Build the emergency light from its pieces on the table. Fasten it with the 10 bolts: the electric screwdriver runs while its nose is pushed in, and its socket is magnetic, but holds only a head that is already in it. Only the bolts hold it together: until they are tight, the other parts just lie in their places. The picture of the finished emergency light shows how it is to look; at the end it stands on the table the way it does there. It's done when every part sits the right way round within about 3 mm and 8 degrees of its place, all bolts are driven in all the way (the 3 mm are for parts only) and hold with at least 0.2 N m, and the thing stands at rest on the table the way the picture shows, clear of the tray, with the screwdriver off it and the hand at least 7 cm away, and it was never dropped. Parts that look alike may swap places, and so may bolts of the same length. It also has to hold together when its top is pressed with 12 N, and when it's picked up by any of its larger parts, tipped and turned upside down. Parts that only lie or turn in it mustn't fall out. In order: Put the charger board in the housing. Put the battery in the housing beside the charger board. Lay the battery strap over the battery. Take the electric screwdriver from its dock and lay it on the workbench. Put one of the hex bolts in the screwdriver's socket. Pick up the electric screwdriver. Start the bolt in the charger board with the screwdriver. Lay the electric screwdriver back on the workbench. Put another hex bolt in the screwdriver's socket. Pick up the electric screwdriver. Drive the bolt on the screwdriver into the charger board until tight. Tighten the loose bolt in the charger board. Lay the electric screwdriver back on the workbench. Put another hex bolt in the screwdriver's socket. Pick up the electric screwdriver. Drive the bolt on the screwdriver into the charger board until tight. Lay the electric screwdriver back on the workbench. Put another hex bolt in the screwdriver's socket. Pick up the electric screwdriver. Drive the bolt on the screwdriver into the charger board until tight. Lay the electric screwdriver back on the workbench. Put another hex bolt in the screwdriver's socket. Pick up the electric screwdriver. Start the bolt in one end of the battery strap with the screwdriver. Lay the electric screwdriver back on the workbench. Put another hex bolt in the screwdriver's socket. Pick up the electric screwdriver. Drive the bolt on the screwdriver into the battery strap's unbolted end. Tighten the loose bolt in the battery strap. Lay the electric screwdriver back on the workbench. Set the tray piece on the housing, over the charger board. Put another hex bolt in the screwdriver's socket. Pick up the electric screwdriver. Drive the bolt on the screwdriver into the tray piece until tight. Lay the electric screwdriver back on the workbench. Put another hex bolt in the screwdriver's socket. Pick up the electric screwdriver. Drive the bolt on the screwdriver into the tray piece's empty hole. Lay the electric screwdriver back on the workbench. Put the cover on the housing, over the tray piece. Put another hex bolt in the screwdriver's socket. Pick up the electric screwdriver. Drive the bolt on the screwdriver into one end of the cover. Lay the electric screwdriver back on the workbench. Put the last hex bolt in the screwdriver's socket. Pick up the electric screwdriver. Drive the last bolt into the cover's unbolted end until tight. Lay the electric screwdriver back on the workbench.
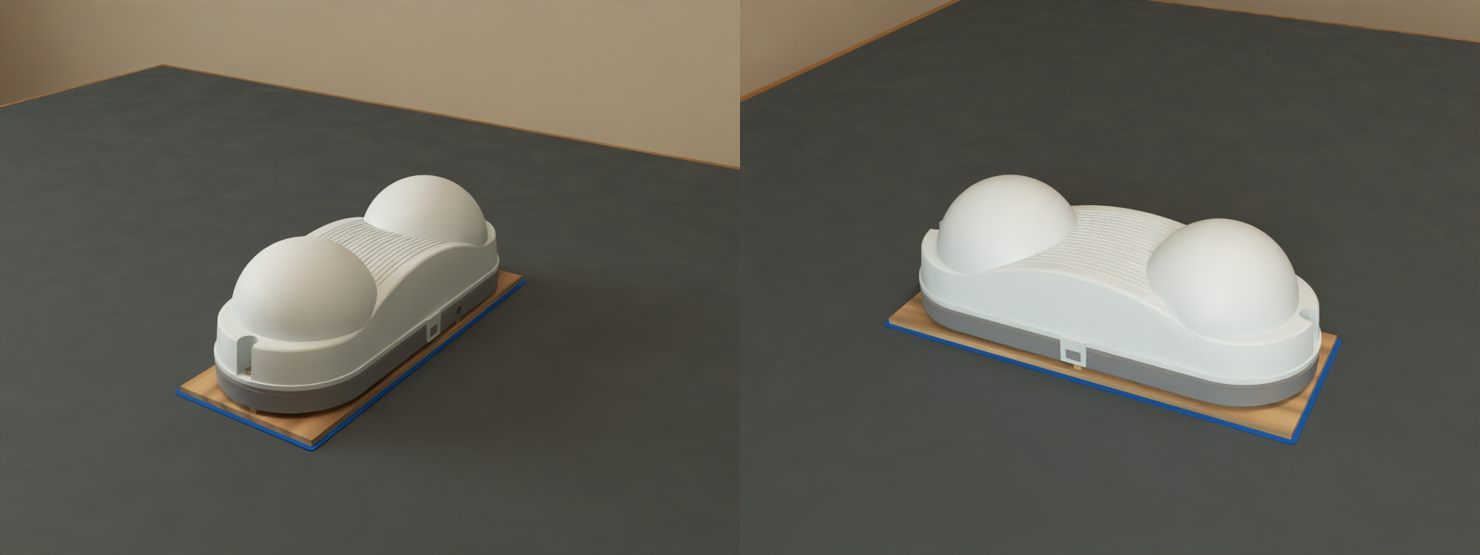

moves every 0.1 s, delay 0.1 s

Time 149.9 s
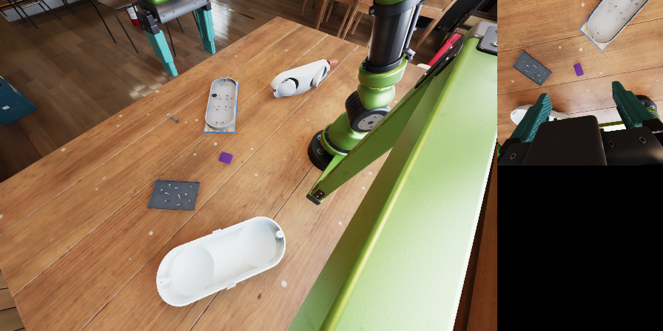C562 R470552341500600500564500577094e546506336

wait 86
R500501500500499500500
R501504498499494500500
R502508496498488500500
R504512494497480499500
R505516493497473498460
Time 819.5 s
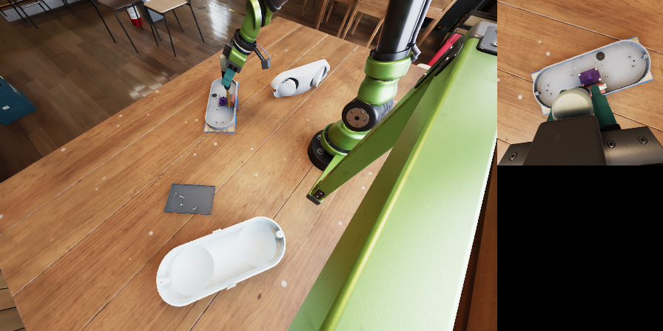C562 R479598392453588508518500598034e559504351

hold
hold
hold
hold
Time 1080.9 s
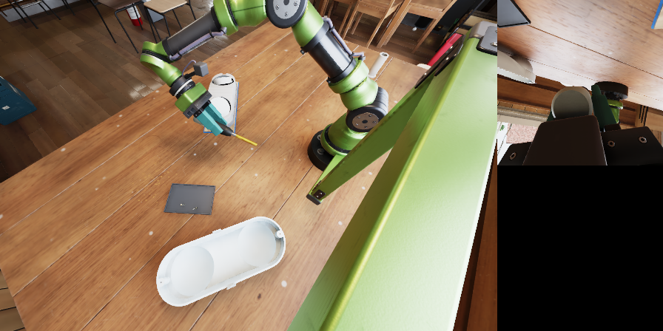C562 R480599332564566461525530592034e517533356

R504521470506518481500
R504522473506516483500
R503523477505514486500
R503523483504511489500
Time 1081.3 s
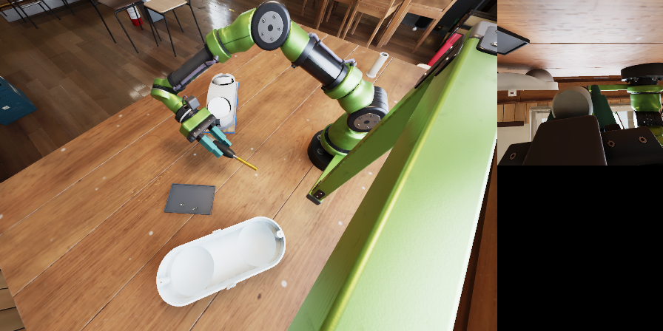C562 R482609319569552449554511584034e511540352

R503522489503507492500
R502522494502505495500e494514502
R501523496501503498500
R501523498
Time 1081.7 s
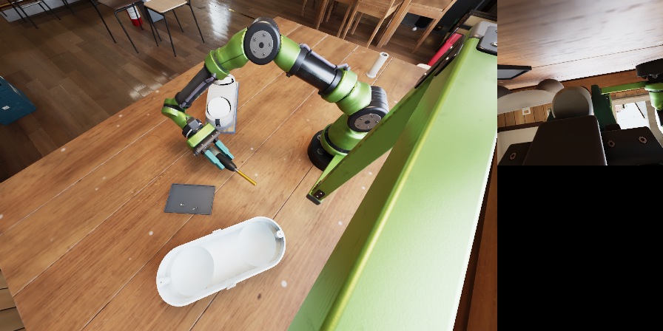C562 R483619315569546444563501578034e507547351

R501521499500500500500
R500517499
R500513500
R500508500
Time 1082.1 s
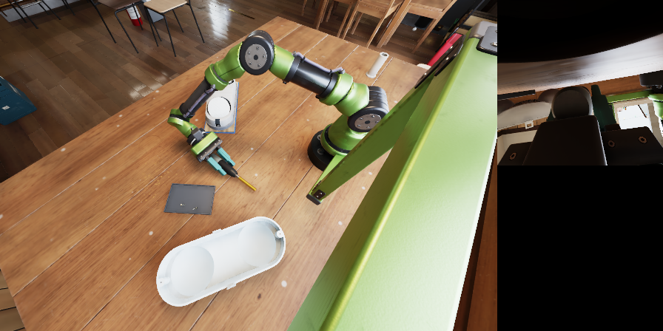C562 R483628314569546444563500577034e505553351

R500505500
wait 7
R500505501499500500515
R500505501499500500514
hold
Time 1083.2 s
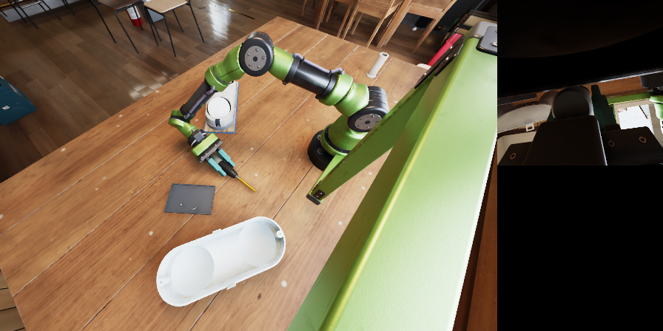C562 R483629314568547444564500577034e504553351

hold
hold
hold
hold
hold
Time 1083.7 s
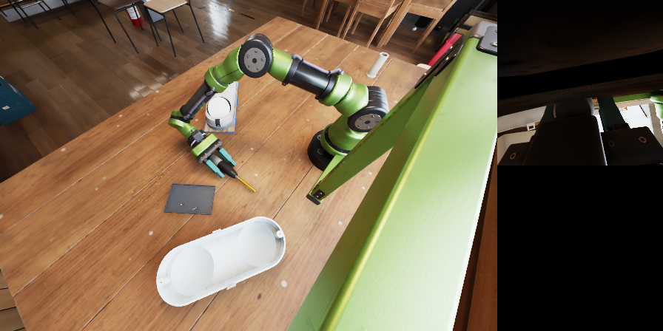C562 R483629314568546443564500577048e504554351

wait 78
R501503502
R498501504
R494498508
R488494512
R485488512500499501500
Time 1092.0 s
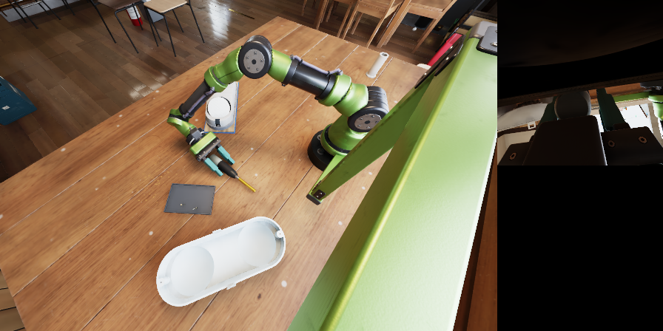C562 R481628316568546443564500577048e504555351

R485482511499498502500
R488475507498497504500
R492467501495495507500
R495462496492491511478
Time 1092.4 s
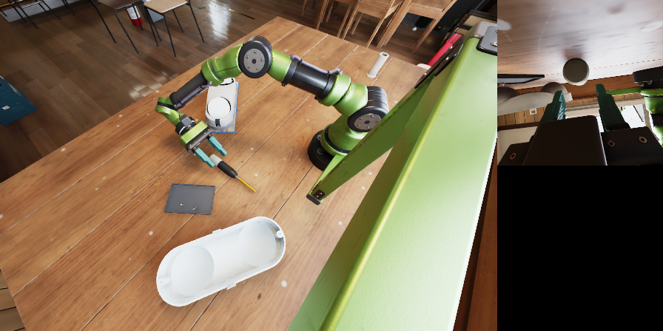C562 R475619320568548445561505579048e504556352

R498461491489487515500
R499463488486484519500
R500468486485483521500
R501474485484482522500
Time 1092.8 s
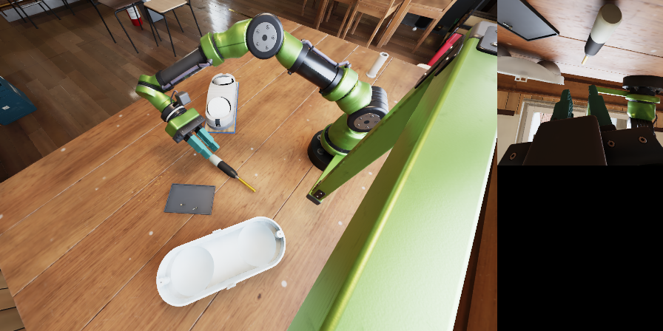C562 R474602316566556449538534586026e508545352

R500478485484482523500
R499482485484482523500
R499486484484482522500
R499490483484482522500
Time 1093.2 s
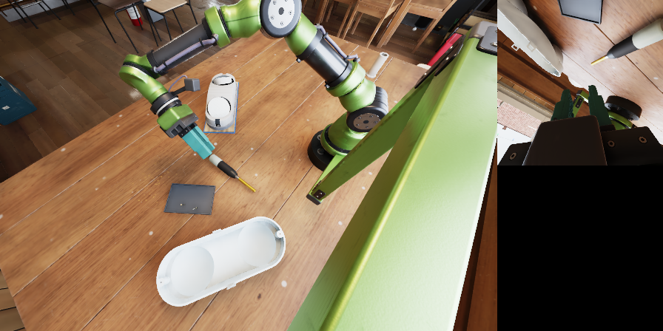C562 R474593309558566452497561579026e513536352

R499494483484482523500
R499497483483482523500
R498499484483482523500
R499502484484482523500
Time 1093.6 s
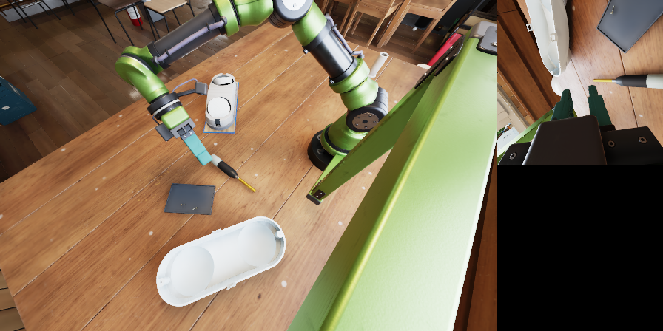C562 R473591301548572449454570555026e518531353

R499504483484482523500
R499507483484483523500
R500511483484483522500
R500514483484482522500
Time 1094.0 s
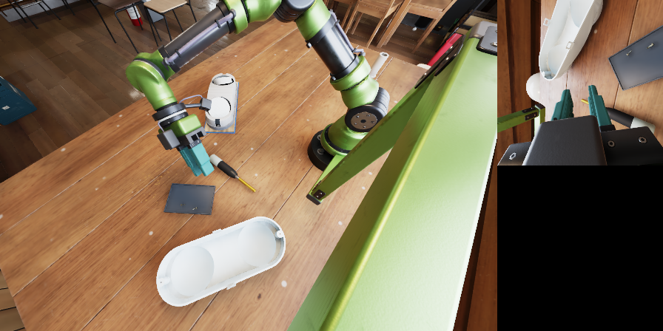C562 R473593294536573442420556521026e520530357

R499518482484482523500
R499522483484483522500
R500527484485484521500
R500529487487486518500
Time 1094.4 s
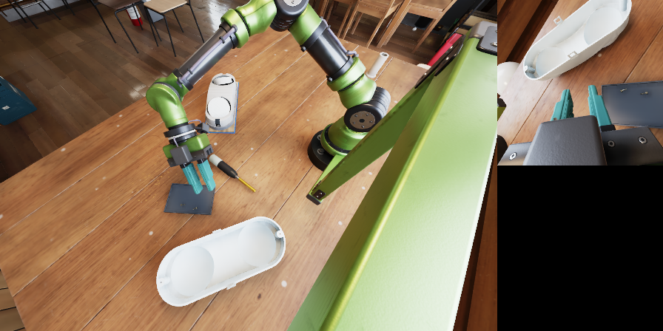C562 R473602286528569434404526486026e518535363

R501528490491489514500
R501525493494493510500
R501522495496495507500
R500518497497497504500
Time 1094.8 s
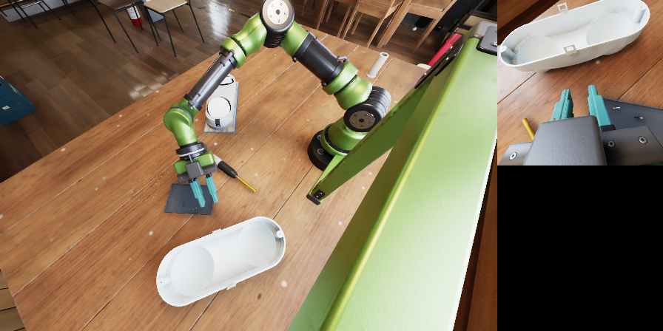C562 R473614282526566429405504470026e514546368

R500513498498498502500
R500508499499499501500
hold
hold
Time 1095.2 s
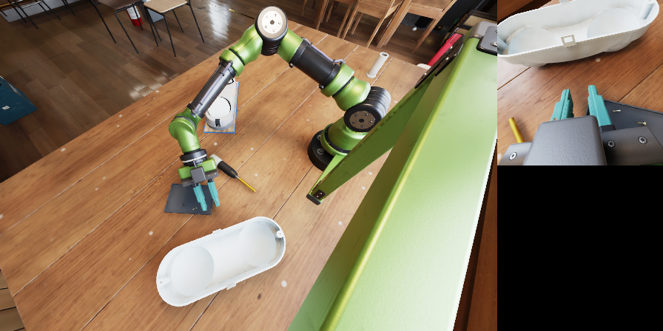C562 R473619281526564428406500467026e512551369

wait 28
R500501500
R501503497
R503507493
R505511488
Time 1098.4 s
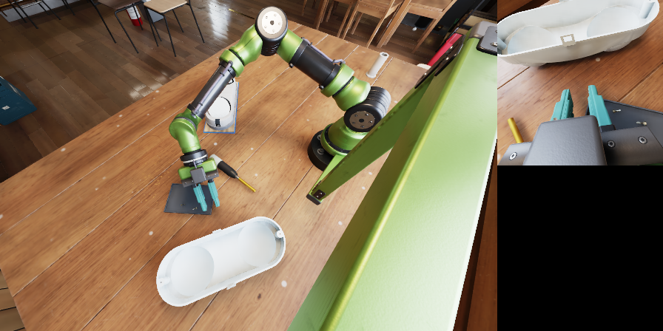C562 R473620280525564428406500467026e512551368

R506513485500499500500
R507514484
R507513485
R506509486
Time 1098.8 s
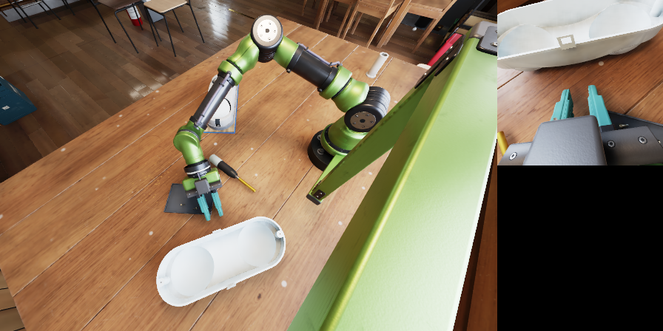C562 R476625274526565428406500466026e510554366

R505505487
R505502488
R504501488
R504500488
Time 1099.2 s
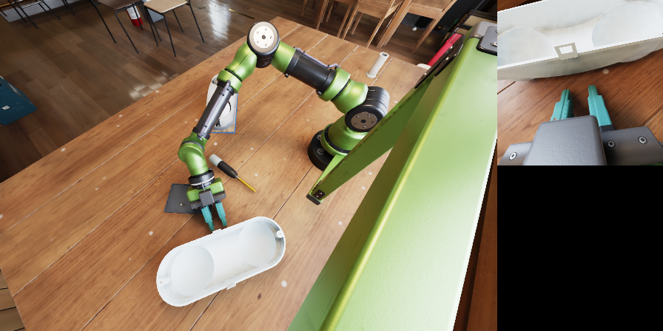C562 R478628268526565428406500466026e508555363

R505499488
R505499486
R505499485
R505499485
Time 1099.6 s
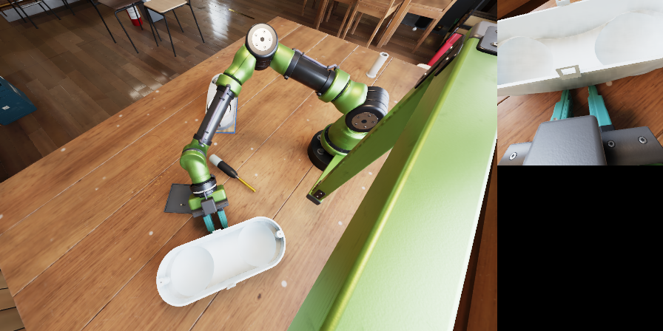C562 R480628263526565428406500466026e507555359

R505499484
R506499484
R506499484500500500512
R505499484
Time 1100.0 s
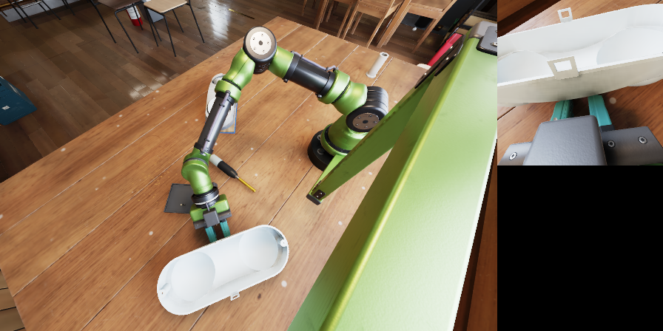C562 R483628256526565428406500466026e505554355

R505500485
R505500485
R506500485
R504499488
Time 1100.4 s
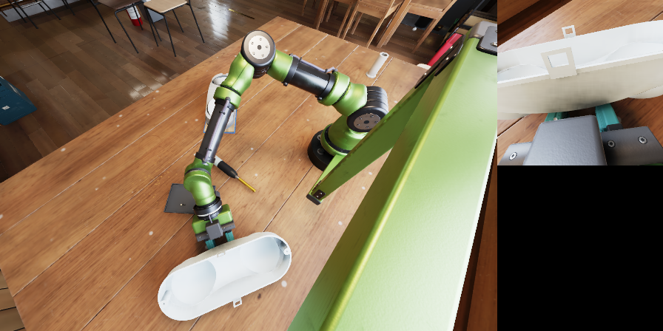C562 R485627249526565428406501466038e504554350

R504499491
R503499494
R502500496500500500506
R501500497
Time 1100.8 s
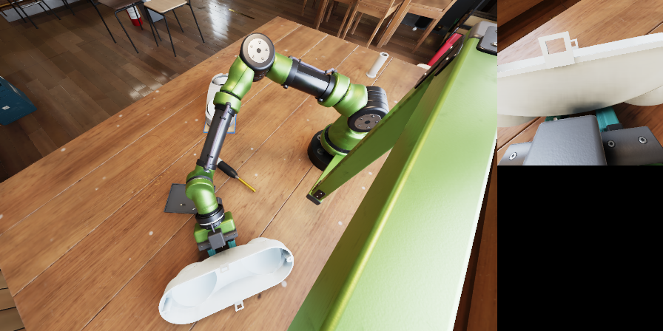C562 R487627244526565428406500466038e503554347

hold
hold
R500500500499500500504
hold
